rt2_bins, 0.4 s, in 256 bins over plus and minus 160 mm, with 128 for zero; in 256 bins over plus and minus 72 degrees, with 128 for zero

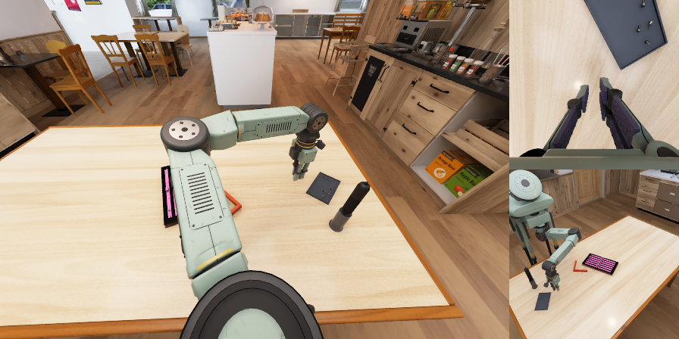R 703 -190 70, 0 1 -100, -95 -31 0, 18. Base. Head -2 45. Camera 237 -3 568, 71 -2 -71, -4 -100 0

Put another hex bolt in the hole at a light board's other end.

0 144 66 111 127 129 93 216 128 128 128 128 128
